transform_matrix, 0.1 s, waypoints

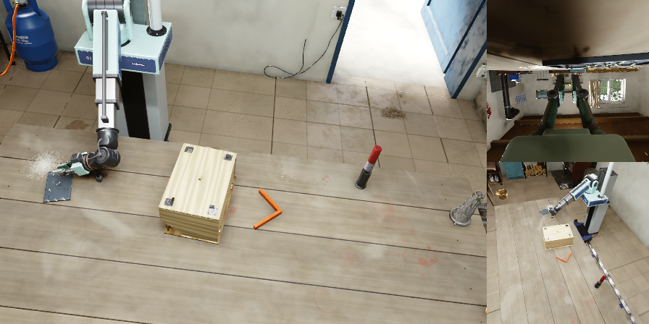R 593 -75 37, 3 -88 -47, 100 3 0, 12. Base. Camera 1567 637 1339, -66 -1 -75, -10 99 8
matrix: -0.020 0.999 0.028 0.593 0.468 0.034 -0.883 -0.075 -0.884 -0.005 -0.468 0.037; gripper: 0.012
base: 0.000 0.000 0.000

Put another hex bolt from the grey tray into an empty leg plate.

matrix: -0.026 0.999 0.031 0.594 0.476 0.040 -0.879 -0.075 -0.879 -0.008 -0.476 0.030
